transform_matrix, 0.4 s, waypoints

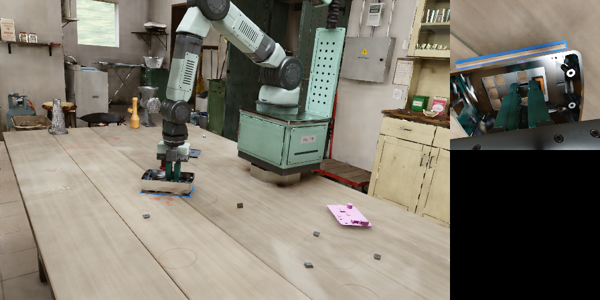R 411 -43 29, 0 0 -100, -79 61 0, 14. Camera 884 850 420, -58 -77 -27, -81 58 8
matrix: -0.607 -0.794 0.002 0.411 -0.794 0.607 -0.003 -0.043 0.001 -0.003 -1.000 0.029; gripper: 0.014

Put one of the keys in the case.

matrix: -0.607 -0.794 0.002 0.409 -0.794 0.607 -0.003 -0.044 0.001 -0.003 -1.000 0.030; gripper: 0.010
